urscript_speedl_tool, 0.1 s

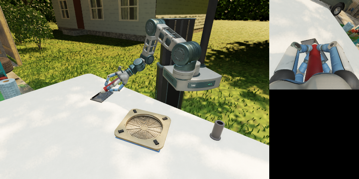R -180 447 888, -81 51 -31, -18 28 94, 27, tips 0 -21 156, 24 0 156, 0 25 156, -23 0 157. Base. Camera 523, 0 47 88, 100 0 0

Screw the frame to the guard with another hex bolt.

speedl(in_tool([0.007, -0.005, -0.007, 0.02, 0.00, 1.46]), a=5)
rq_move(236)
set_thumb([0.000, 0.000, 0.000])
set_index([0.000, 0.000, 0.000])
set_middle([0.000, 0.000, 0.000])
set_ring([0.000, 0.000, 0.000])
set_base([0.000, 0.000, 0.00])
